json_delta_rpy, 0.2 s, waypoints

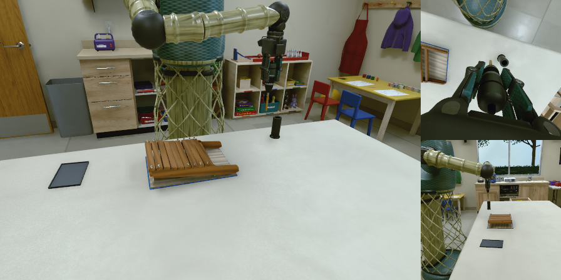R 421 338 287, 0 0 -100, -21 98 0, 35. Base. Camera 1463 5 517, -89 8 -45, 8 100 2

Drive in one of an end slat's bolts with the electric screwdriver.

{"arm": {"position": {"x": 11.8, "y": -50.4, "z": -4.9}, "rotation": {"roll": -0.4, "pitch": 0.2, "yaw": 0.0}, "grip": 0.22}}
